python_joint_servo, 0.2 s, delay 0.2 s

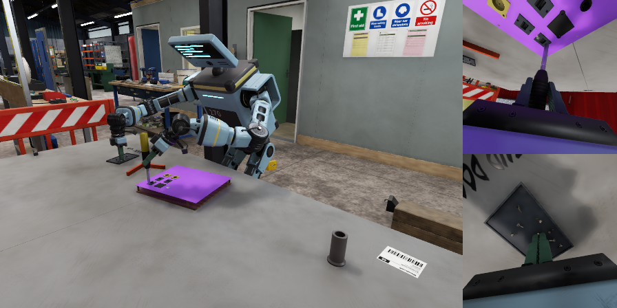R joints 96 36 -70 75 -110 90 -136, 604 -268 15, 0 0 -100, 15 99 0, 2. L joints 89 37 -49 85 69 -62 -9, 687 185 136, 51 -48 -71, 69 73 0, 30. Torso joints 367. Base. Camera 1184 1174 523, -66 -68 -32, -71 70 0
right.servo_j([1.678, 0.623, -1.219, 1.301, -1.917, 1.575, -2.376])
right.gripper.move(0.002)
left.servo_j([1.551, 0.646, -0.862, 1.480, 1.208, -1.089, -0.157])
left.gripper.move(0.030)
torso.move(0.367)
base.move(0.000, 0.000, 0.000)

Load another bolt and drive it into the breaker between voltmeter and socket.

right.servo_j([1.679, 0.624, -1.219, 1.303, -1.916, 1.576, -2.376])
right.gripper.move(0.000)
left.servo_j([1.556, 0.644, -0.858, 1.482, 1.210, -1.090, -0.154])
left.gripper.move(0.000)
